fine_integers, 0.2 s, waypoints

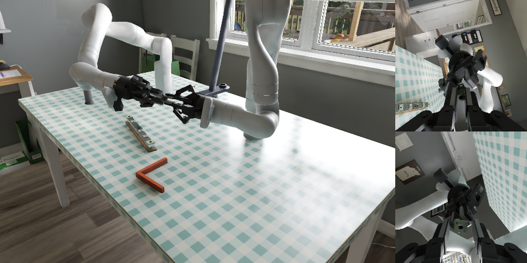R 477 242 1012, -41 91 -11, -35 -26 -90, 32. L 454 289 1007, 42 -91 9, -24 -2 97, 10. Camera 981 1032 1339, -59 -68 -44, -76 65 -1
47685,24248,101167,-17178,130,6418,3249,45411,28895,100744,14999,1497,5354,960

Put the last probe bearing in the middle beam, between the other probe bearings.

47664,24264,101170,-17178,133,6411,45,45419,28888,100750,14999,1497,5354,0
